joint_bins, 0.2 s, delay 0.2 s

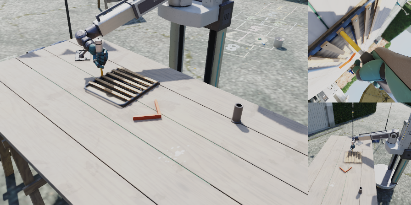R joints 17 70 210 69 -95 147, 719 27 119, 64 76 -14, -75 58 -31, 0, tips 36 65 102, 19 31 74, 6 29 74, -8 26 69, -21 27 69. Torso joints 691. Base. Camera 1573 1208 853, -61 -56 -56, -68 73 1

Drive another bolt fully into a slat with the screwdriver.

128 128 128 128 128 128 0 128 128 128 128 128 128 128 127 129 128 128 128 128 128 128 128 128 128 128
